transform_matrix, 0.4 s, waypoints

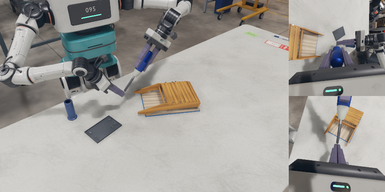R 425 2 121, 0 63 -78, 100 0 0, 1. L 423 110 234, 1 -64 -77, 1 -77 64, 37. Base. Camera 1227 -339 809, -67 39 -63, 51 86 0
right matrix: 0.004 1.000 -0.003 0.425 0.777 -0.001 0.629 0.002 0.629 -0.005 -0.777 0.121; gripper: 0.001
left matrix: 1.000 0.014 0.012 0.423 0.019 -0.768 -0.641 0.110 0.000 0.641 -0.768 0.234; gripper: 0.037
base: 0.000 0.000 0.000

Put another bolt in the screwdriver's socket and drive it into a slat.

right matrix: 0.002 1.000 -0.002 0.425 0.771 0.000 0.636 0.003 0.636 -0.003 -0.771 0.123; gripper: 0.000
left matrix: 0.736 0.676 0.009 0.422 0.527 -0.566 -0.634 0.108 -0.424 0.471 -0.773 0.234; gripper: 0.027
